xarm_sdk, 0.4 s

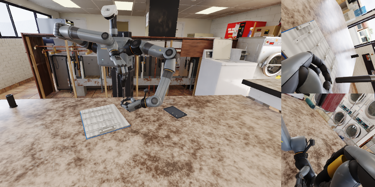R 412 219 1025, 1 5 -100, 69 72 4, 27, tips 17 27 123, 26 70 125, 6 70 124, -14 42 56. L 408 218 860, -48 -88 4, -75 44 49, 0, tips 17 -39 107, 24 -51 108, 6 -44 70, -13 -40 62. Base. Camera 1150 526 1245, -90 -23 -38, -26 97 2
right.set_servo_cartesian([411.7, 218.8, 1024.7, 177.6, -1.7, 136.2])
right.set_gripper_position(236)
right.move_thumb(17.1, 26.7, 123.1)
right.move_index(25.6, 70.3, 124.6)
right.move_middle(5.6, 69.6, 123.8)
right.move_ring(-13.5, 42.4, 56.4)
left.set_servo_cartesian([408.5, 217.5, 859.6, 85.4, -60.3, -24.8])
left.set_gripper_position(0)
left.move_thumb(17.4, -39.2, 106.9)
left.move_index(24.3, -50.7, 108.3)
left.move_middle(5.6, -43.6, 69.8)
left.move_ring(-13.2, -40.4, 62.4)
base.move(0.0, 0.0, 0.0)

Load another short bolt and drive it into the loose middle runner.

right.set_servo_cartesian([411.4, 218.7, 1026.0, 177.6, -1.7, 136.2])
right.set_gripper_position(100)
right.move_thumb(21.2, 59.8, 110.0)
right.move_index(25.6, 53.2, 119.7)
right.move_middle(4.6, 53.6, 117.8)
right.move_ring(-13.4, 42.5, 56.3)
left.set_servo_cartesian([408.3, 217.4, 859.7, 85.4, -60.3, -24.8])
left.move_thumb(17.6, -39.4, 106.3)
left.move_index(24.4, -50.1, 107.9)
left.move_middle(5.6, -43.6, 70.3)
left.move_ring(-13.2, -40.4, 62.3)
